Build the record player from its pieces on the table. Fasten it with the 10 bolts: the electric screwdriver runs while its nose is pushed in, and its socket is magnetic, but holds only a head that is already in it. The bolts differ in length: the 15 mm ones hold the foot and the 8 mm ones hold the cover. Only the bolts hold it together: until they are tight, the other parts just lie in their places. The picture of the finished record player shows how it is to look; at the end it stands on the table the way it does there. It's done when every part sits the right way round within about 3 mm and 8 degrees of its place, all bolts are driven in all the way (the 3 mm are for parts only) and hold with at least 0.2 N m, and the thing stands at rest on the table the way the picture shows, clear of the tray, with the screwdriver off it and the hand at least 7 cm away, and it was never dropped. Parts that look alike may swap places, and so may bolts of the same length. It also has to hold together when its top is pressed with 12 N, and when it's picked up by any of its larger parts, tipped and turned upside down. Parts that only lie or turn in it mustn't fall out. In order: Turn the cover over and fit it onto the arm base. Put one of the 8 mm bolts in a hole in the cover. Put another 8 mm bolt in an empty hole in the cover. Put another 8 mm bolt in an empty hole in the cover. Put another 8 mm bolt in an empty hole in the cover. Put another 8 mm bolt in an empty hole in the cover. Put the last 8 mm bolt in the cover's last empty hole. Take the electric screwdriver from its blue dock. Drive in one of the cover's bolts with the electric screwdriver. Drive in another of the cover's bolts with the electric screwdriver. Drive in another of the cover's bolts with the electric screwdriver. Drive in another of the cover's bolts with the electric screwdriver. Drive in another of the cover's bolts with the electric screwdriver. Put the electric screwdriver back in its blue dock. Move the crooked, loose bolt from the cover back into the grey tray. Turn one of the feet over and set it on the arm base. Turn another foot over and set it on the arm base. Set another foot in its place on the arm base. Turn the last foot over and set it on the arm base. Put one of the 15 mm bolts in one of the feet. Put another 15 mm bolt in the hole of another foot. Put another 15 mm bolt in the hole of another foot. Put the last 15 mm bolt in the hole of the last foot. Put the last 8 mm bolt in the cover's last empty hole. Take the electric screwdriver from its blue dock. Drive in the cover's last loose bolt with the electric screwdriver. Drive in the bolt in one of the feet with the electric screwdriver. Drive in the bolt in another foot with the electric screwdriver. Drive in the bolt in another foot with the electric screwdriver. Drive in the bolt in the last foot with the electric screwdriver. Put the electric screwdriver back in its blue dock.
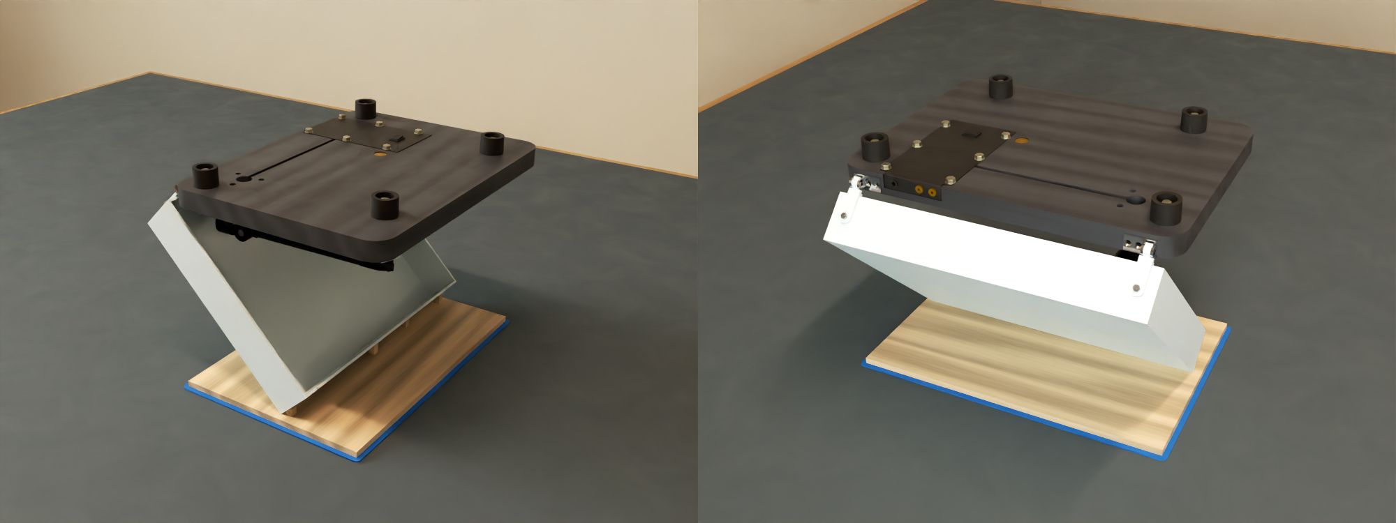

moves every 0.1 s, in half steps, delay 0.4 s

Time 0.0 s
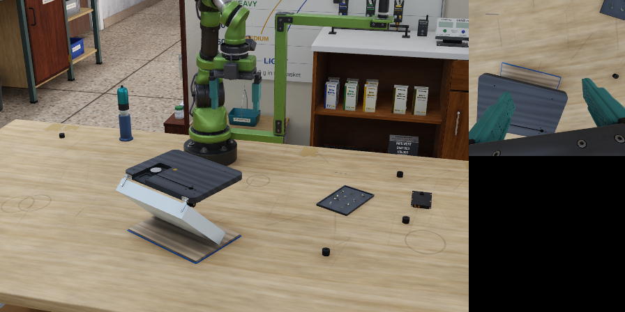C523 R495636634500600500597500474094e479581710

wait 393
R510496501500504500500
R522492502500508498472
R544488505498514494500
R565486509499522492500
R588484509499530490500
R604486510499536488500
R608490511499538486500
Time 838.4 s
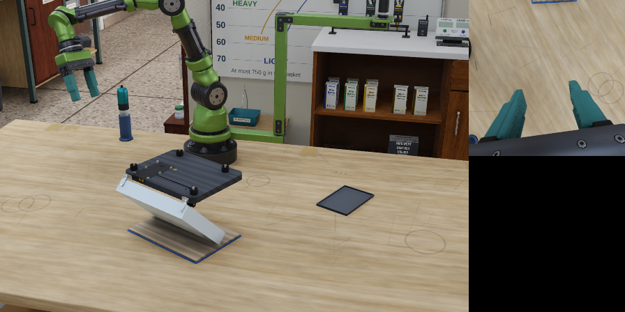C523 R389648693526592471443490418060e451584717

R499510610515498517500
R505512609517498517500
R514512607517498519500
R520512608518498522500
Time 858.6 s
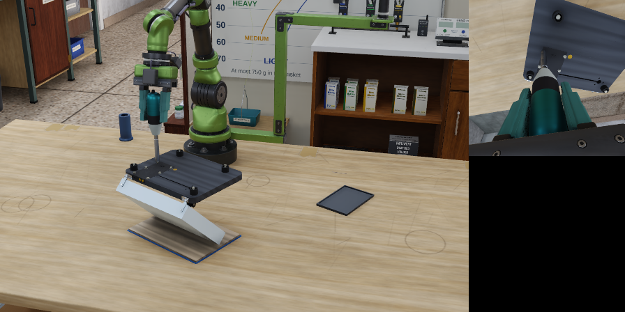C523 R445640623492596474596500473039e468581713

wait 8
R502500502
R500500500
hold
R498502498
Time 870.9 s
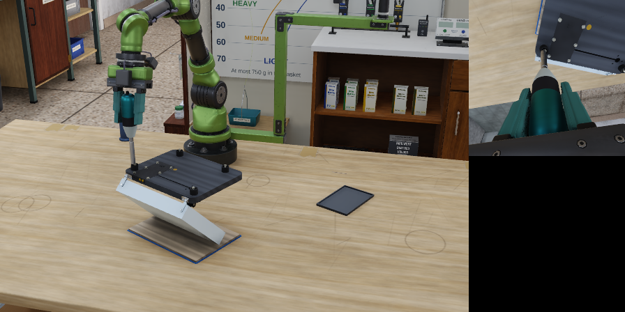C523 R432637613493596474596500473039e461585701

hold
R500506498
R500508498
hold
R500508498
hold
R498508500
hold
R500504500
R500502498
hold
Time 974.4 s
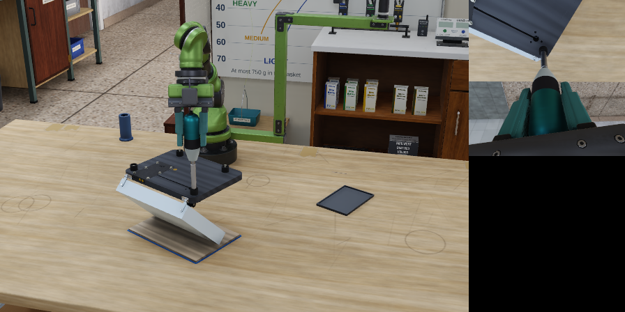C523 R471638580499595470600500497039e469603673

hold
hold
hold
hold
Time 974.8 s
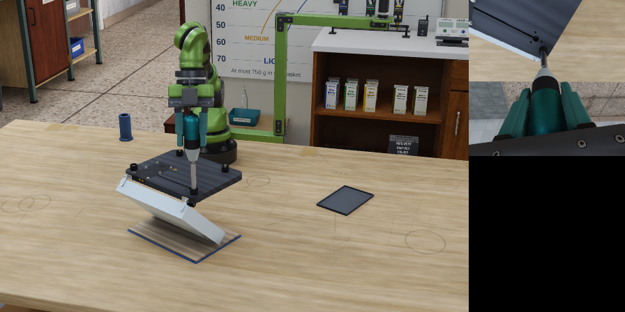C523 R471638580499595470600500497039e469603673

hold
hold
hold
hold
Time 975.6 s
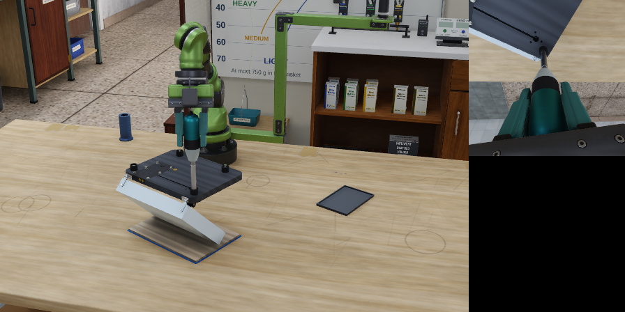C523 R471638580499595470600500497039e469603673

hold
hold
hold
hold
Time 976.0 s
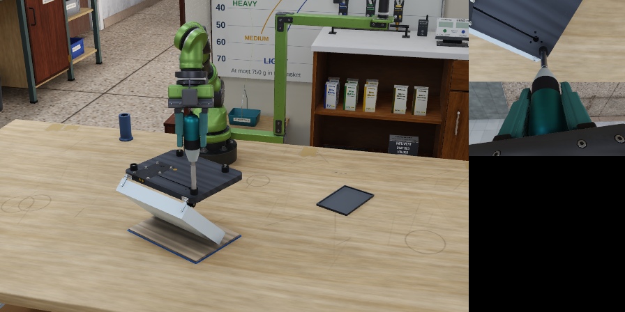C523 R471639580499595470600500497039e469603673

hold
hold
hold
hold
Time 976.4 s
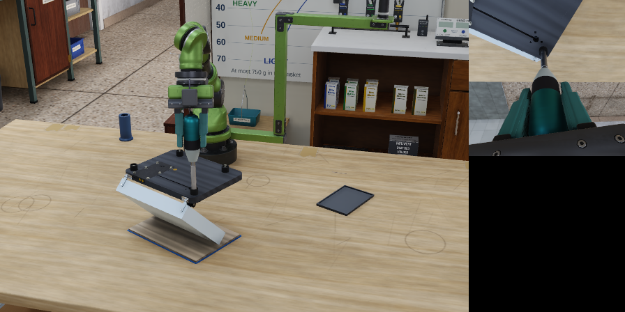C523 R471639580499595470600500497039e469603673

hold
hold
R500508500
hold
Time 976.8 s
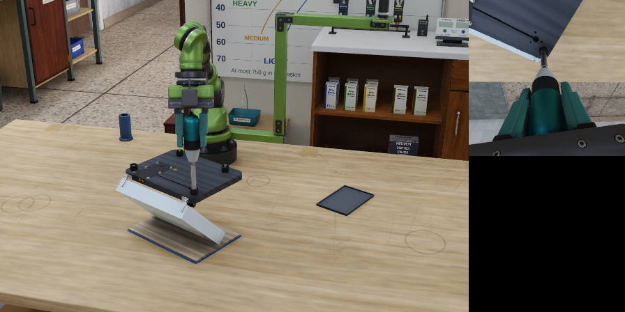C523 R471639580499595470600500497039e469603673

hold
hold
hold
hold
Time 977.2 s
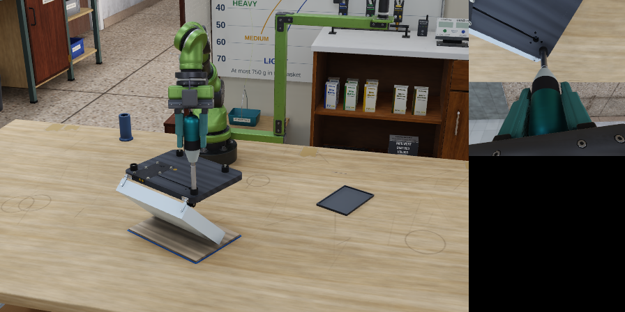C523 R471639580499595470600500497039e469603673

hold
R500508500
hold
hold
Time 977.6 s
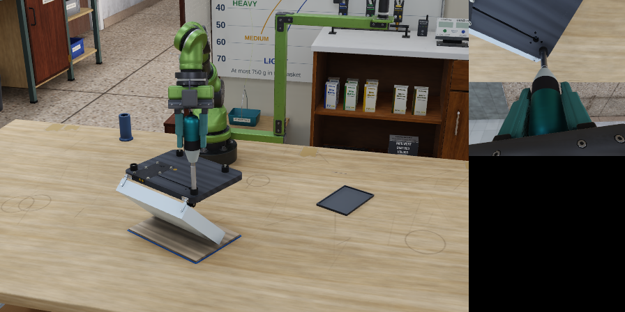C523 R471639580499595470600500497039e469603673

hold
hold
R502508500
hold
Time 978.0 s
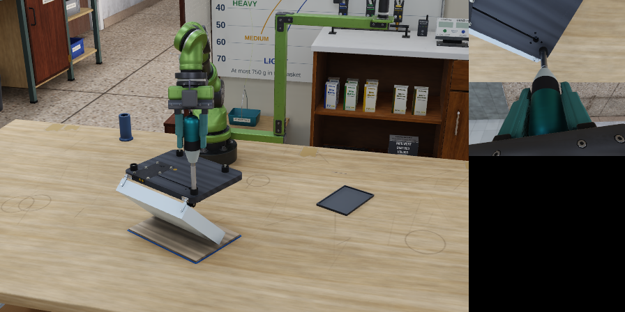C523 R471639580499595470600500497039e469603673

hold
hold
R500508500
hold
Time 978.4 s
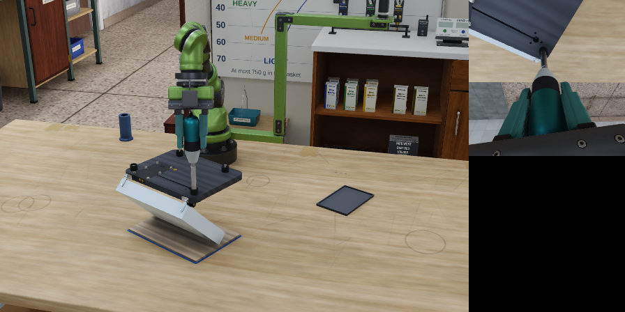C523 R471640580499595470600500497039e469603673

R500508500502500500500
hold
hold
hold
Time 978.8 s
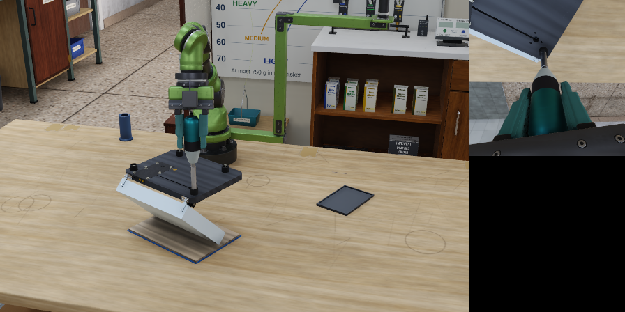C523 R471640580499595470600500497039e469603673

hold
hold
hold
hold
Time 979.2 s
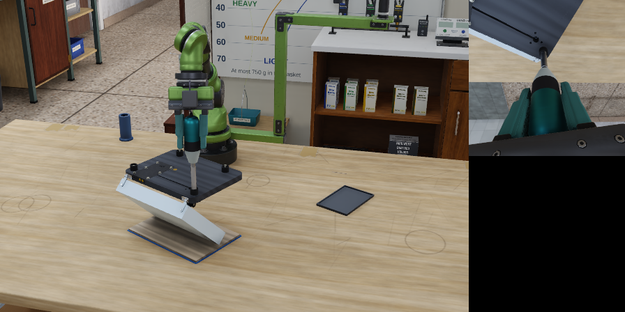C523 R471640580499595470600500497039e469603673

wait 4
R500506500
R500500500
R500494500
R500492502
R502488504
R502482506
R507482515
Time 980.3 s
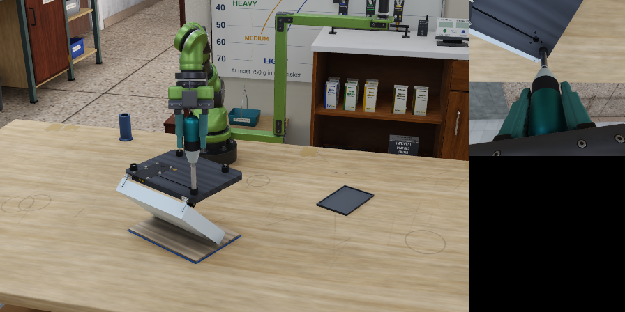C523 R471639580499596470600500497039e469603673

R516486529
R526486546
R535486563
R546490576
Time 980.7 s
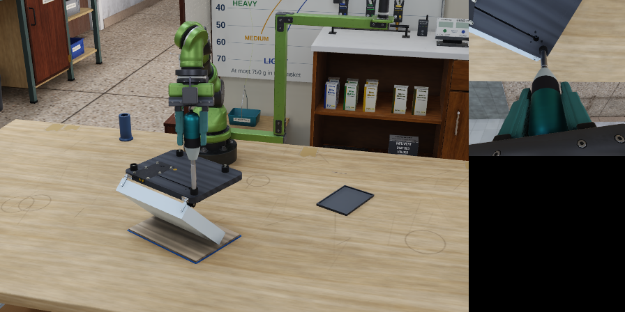C523 R471637581499596471600500497039e470604672

R551494584
R548498578
R539502563
R528504546
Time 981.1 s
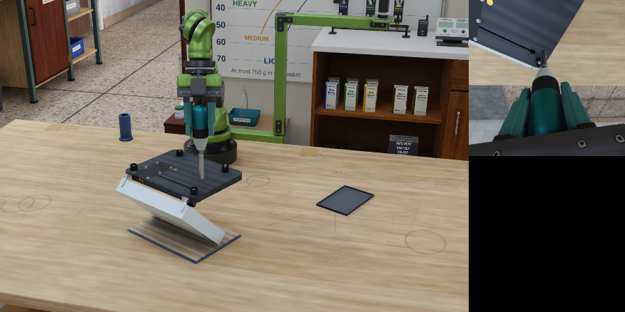C523 R476635590499596471600500497039e470594683

R518504531
R509502517
R502502506
hold
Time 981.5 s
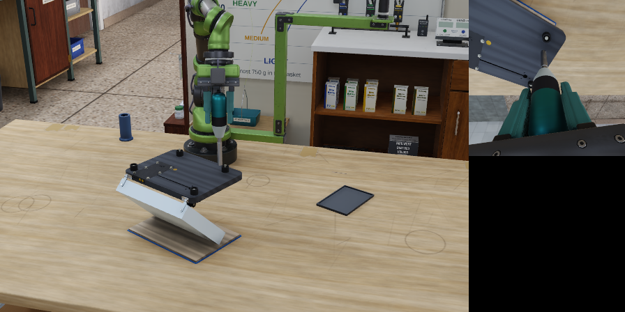C523 R486635606499596471600500497039e473585699

R498500500
hold
hold
hold
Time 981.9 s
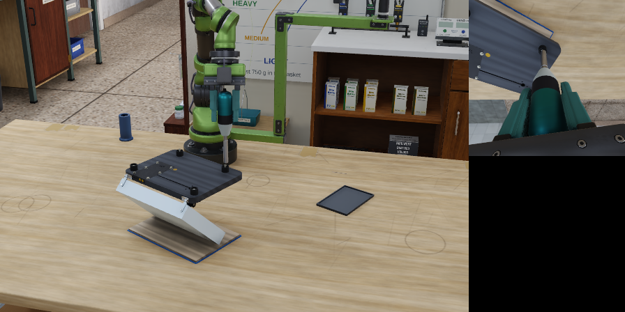C523 R489636610499596471600500497039e474583703

hold
hold
hold
hold
R500498498
R498500498
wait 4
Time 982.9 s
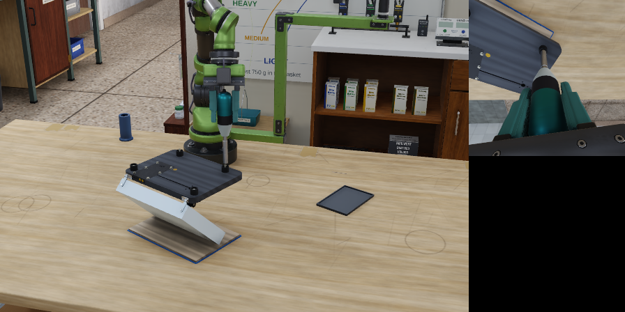C523 R488636610499596471600500497039e474583703

hold
R502502500
R502504500
R500508500
R500508500
hold
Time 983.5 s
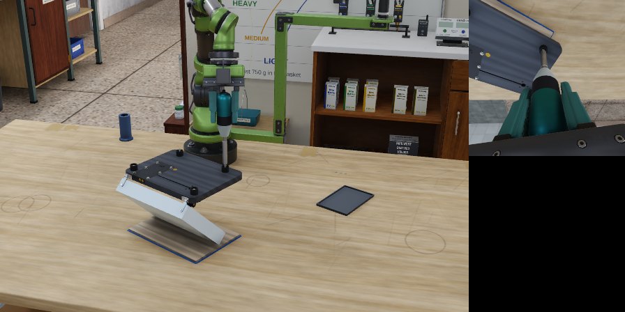C523 R488636610499596471600500497039e474583703

hold
hold
hold
hold
